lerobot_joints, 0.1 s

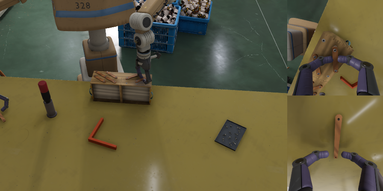R joints 73 72 -100 75 -45 8 -21, 401 -539 780, 28 14 -95, -43 90 1, 29, tips 0 -23 130, 0 23 131. L joints 102 6 -117 70 -68 19 -11, 465 143 889, 0 -1 -100, 97 24 0, 8, tips 0 13 130, 0 -11 130. Torso joints 493. Base. Camera 1437 -134 1781, -69 20 -70, 27 96 1
{"right_j1.pos": 73.1, "right_j2.pos": 72.1, "right_j3.pos": -99.9, "right_j4.pos": 74.7, "right_j5.pos": -45.2, "right_j6.pos": 8.4, "right_j7.pos": -20.6, "right_grip.pos": 23, "right_thumb_x.pos": 0.0, "right_thumb_y.pos": -23.2, "right_thumb_z.pos": 130.2, "right_index_x.pos": 0.0, "right_index_y.pos": 22.7, "right_index_z.pos": 131.0, "left_j1.pos": 102.3, "left_j2.pos": 5.9, "left_j3.pos": -116.9, "left_j4.pos": 69.6, "left_j5.pos": -68.4, "left_j6.pos": 19.1, "left_j7.pos": -11.1, "left_grip.pos": 6, "left_thumb_x.pos": 0.0, "left_thumb_y.pos": 13.3, "left_thumb_z.pos": 129.8, "left_index_x.pos": 0.0, "left_index_y.pos": -11.5, "left_index_z.pos": 129.7, "t1.pos": 493.0, "forward.pos": 0.0, "left.pos": 0.0, "turn_left.pos": 0.0}

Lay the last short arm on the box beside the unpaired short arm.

{"right_j1.pos": 73.1, "right_j2.pos": 72.1, "right_j3.pos": -99.9, "right_j4.pos": 74.6, "right_j5.pos": -45.2, "right_j6.pos": 8.4, "right_j7.pos": -20.6, "right_grip.pos": 23, "right_thumb_x.pos": 0.0, "right_thumb_y.pos": -22.7, "right_thumb_z.pos": 130.2, "right_index_x.pos": 0.0, "right_index_y.pos": 21.9, "right_index_z.pos": 130.9, "left_j1.pos": 101.7, "left_j2.pos": 6.1, "left_j3.pos": -117.1, "left_j4.pos": 69.2, "left_j5.pos": -67.9, "left_j6.pos": 19.0, "left_j7.pos": -11.4, "left_grip.pos": 0, "left_thumb_x.pos": 0.0, "left_thumb_y.pos": 9.7, "left_thumb_z.pos": 127.9, "left_index_x.pos": 0.0, "left_index_y.pos": -7.0, "left_index_z.pos": 127.5, "t1.pos": 493.0, "forward.pos": 0.0, "left.pos": 0.0, "turn_left.pos": 0.0}
